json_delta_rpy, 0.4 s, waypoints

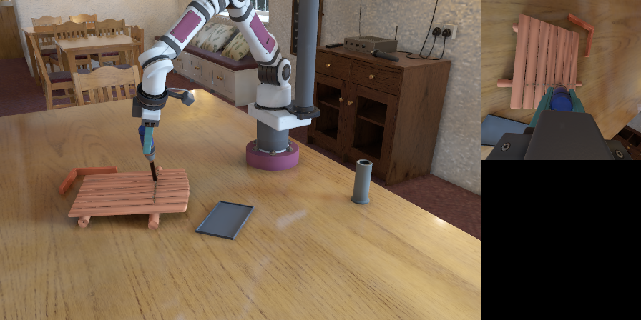R 422 82 170, 4 -46 -89, -32 -85 42, 30. Camera 664 1038 550, -43 -81 -41, -88 47 -1

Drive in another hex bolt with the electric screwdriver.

{"arm": {"position": {"x": -5.4, "y": -21.2, "z": 15.9}, "rotation": {"roll": 8.7, "pitch": -3.0, "yaw": 0.0}, "grip": 0.26}}
